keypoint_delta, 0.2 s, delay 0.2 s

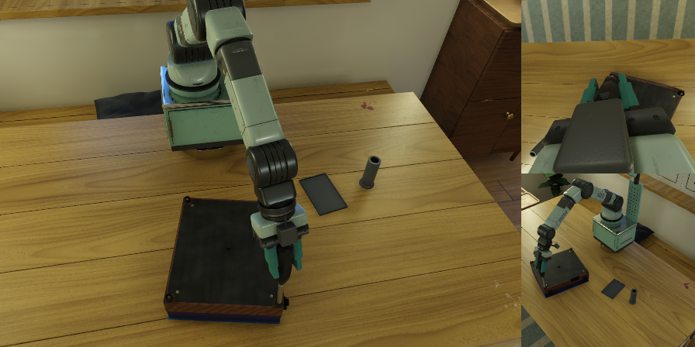R 81 709 418, 18 92 -35, -93 4 -37, 38. Camera 973, 3 73 68, 100 -5 0

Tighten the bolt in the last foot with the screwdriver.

R499503502464502487535499515
